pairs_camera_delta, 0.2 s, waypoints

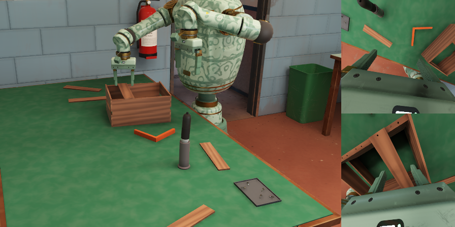R -221 -145 1862, -2 93 36, -100 -1 -3, 66. L 66 -179 1536, -2 93 37, -59 -31 74, 110. Base. Camera 741, 2 -93 -37

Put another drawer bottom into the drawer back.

R: position x=-33 y=-20 z=+41 rotation rx=-0.3 ry=+36.5 rz=+14.4 | L: position x=+0 y=+0 z=+0 | base forward=+0 left=+0 turn_left=+0.1
